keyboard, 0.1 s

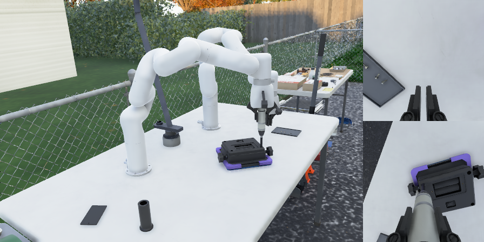R 337 450 1313, 0 100 -1, -99 0 13, 34. L 452 582 1605, -2 100 0, -96 -2 -27, 8. Camera 677, -2 32 95, 100 7 0

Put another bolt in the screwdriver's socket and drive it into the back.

R> x34 L> d6 f1 i1 q7
